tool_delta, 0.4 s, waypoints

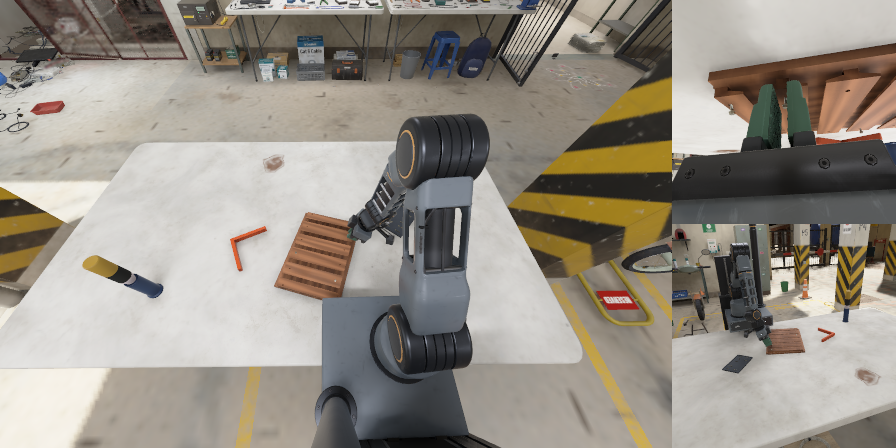R 63 694 412, -35 93 11, -26 2 -97, 10. Base. Camera 733, 0 83 55, 100 0 0

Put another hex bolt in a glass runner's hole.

R506485466497514506503 B500500500
